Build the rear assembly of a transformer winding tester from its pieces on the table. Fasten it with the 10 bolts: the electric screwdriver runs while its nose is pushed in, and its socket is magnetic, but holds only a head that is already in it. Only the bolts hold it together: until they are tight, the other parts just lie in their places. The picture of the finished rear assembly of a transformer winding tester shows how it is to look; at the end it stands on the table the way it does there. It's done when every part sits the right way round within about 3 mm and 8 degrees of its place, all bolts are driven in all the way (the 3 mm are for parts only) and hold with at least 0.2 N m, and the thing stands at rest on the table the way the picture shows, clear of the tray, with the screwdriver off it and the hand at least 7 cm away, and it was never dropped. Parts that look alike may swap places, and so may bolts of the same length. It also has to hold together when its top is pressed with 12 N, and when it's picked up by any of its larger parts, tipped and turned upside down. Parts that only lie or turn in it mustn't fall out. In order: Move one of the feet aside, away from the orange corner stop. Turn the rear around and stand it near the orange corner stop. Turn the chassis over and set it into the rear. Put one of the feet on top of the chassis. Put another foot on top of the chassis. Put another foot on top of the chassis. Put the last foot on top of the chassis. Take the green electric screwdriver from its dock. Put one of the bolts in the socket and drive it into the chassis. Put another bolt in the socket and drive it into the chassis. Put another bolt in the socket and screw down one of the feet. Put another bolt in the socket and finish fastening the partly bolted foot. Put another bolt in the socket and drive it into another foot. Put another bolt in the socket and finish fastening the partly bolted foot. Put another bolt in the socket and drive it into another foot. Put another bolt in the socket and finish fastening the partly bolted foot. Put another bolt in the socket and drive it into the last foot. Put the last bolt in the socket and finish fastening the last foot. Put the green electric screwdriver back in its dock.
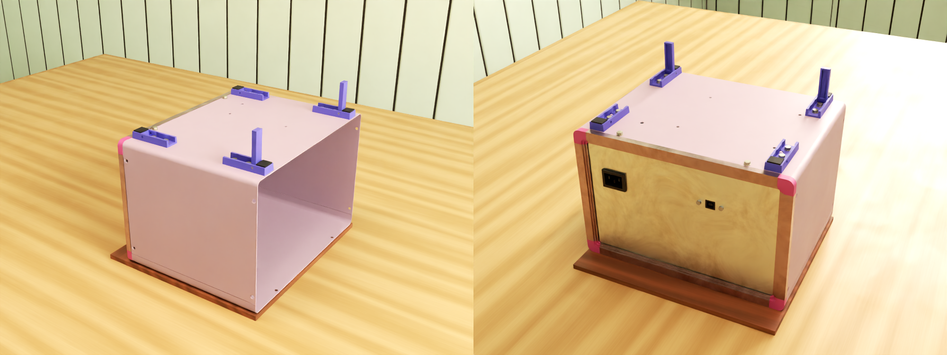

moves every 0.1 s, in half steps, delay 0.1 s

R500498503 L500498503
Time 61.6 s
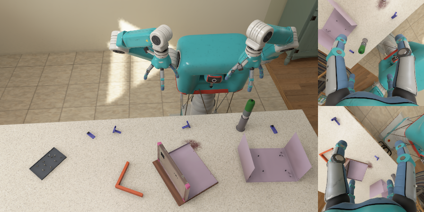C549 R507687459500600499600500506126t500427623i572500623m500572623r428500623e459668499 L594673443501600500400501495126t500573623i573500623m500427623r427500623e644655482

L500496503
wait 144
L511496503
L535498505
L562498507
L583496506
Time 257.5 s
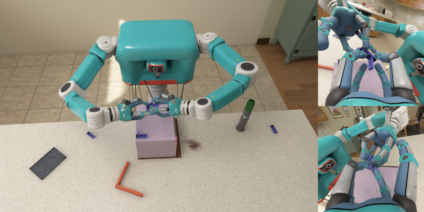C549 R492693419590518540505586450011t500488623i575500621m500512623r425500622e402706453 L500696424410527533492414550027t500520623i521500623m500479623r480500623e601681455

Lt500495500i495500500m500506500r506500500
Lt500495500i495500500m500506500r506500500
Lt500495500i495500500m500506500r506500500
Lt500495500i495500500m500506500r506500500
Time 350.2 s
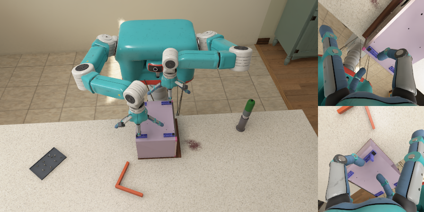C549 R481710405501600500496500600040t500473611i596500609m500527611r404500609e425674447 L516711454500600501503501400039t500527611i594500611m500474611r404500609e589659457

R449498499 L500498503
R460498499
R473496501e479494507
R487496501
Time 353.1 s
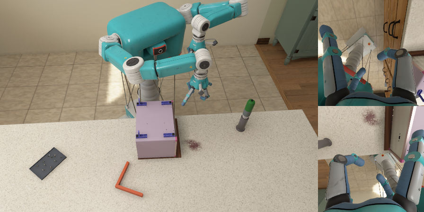C549 R548711449500600500434500575040t500473611i596500609m500527611r404500609e479673454 L554711518499600501566501425039t500527611i594500611m500474611r404500609e611660564

R410492470501520499500 L454494464499520499500 B485522474
R434494486500514500500 L464496480499512499500 B480519475
R462498492 L479498487500506500500 B476517468
R465500490500506500500e462496495 L478498483500506500500 B473515458
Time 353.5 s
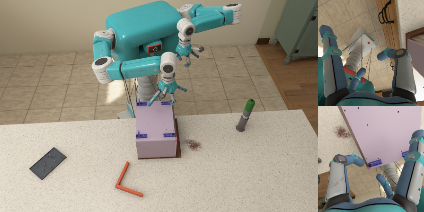C549 R510710446501600500455501589040t500473611i596500609m500527611r404500609e446675457 L534711510500600501544501410039t500527611i594500611m500474611r404500609e600660547

R456496492500508500500 L469496485500508500500e475498483 B471513452
R456494495500506500500 L470496490500506500500 B469510450
R468494498500504500500 L478496491499504501500 B468507449
R476500498 L480500494 B470504448
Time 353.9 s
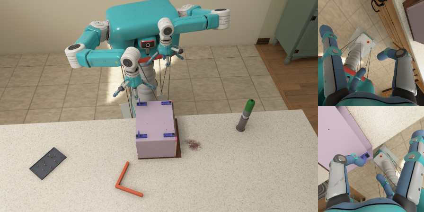C549 R471710457501600500479501598040t500473611i596500609m500527611r404500609e411674481 L510711513500600501520501402039t500527611i594500611m500474611r404500609e582660535

R480496497 L483496494500502500500 B473501447
R483498497 L486498497 B475500447
R489496500 L490498498 B478498449
R496496499 B483496454
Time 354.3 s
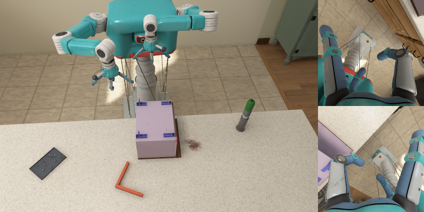C549 R445711472501600500495500600040t500473611i596500609m500527611r404500609e389674508 L493711521501600501504501400039t500527611i594500611m500474611r404500609e566660531

R511498495500498500500 L504496501499496501500 B488494462
R521500490500496500500 L511498500500494500500 B493493473
R531498489500492500500 L518498502500492500500 B499492482
R531496492500492500500 L520498503500492500500 B505491482
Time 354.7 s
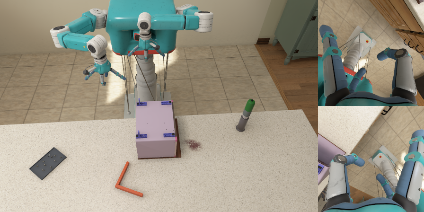C549 R437711478501600500501500600040t500473611i596500609m500527611r404500609e382674522 L487711525501600501498501400039t500527611i594500611m500474611r404500609e560660529

R514496495 B511491477
R493498498500500500500 L494498500500500500500 B517489472
R480498503500504500500 L484498498500504500500 B523488466
R479498507 L483496500 B527487462
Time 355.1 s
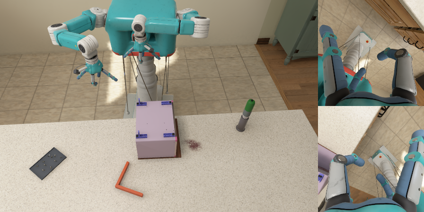C549 R424710477501600499511501599040t500473611i596500609m500527611r404500609e377674527 L479711519500600501488501401039t500527611i594500611m500474611r404500609e554660516

R477498511500504500500 L483496500500504500500 B531485455
R474498514500506500500 L480498503500506500500 B534483450
R473498512 L479498504500506500500 B535481447
R479496512500502500500 L483496505 B536479448
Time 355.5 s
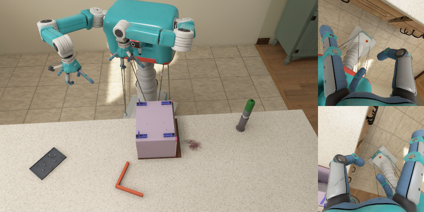C549 R395711480500600499534501594040t500473611i596500609m500527611r404500609e360675538 L458711508501600501465501406039t500527611i594500611m500474611r404500609e532660491

R487496510 L489496505 B536476451
R496498501 L494498503 B535474457
R503496494500498500500 L500498503500498500500 B532473464
R509496486500494500500 L506496500500494500500 B528471474
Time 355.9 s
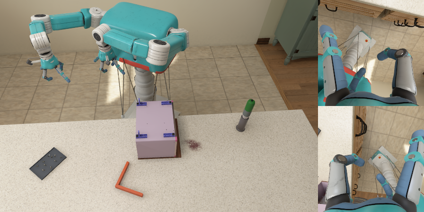C549 R369711487500600499553501585040t500473611i596500609m500527611r404500609e347675552 L437711501501600501446501416039t500527611i594500611m500474611r404500609e504660469

R516496479500492500500 L513496499500492500500 B522470486
R523496472500490500500 L518496493500490500500 B516468499
R529494469500490500500 L524496493500490500500 B509467512
R533496465500488500500 L527496491499488501500 B507467525
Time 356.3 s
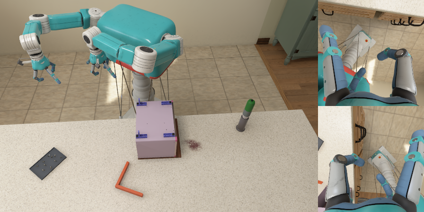C549 R361711484501600499555500583040t500473611i596500609m500527611r404500609e344675554 L429711496501600501444501417039t500527611i594500611m500474611r404500609e490660457

R536496462500488503500 L531496489499488501500 B510468529
R526498469499492501500 L523498489500492500500 B516468541
R532500464500490500500 L524500488501490499500 B522469563
R552498450500486500500 L540498484501486499500 B526471580
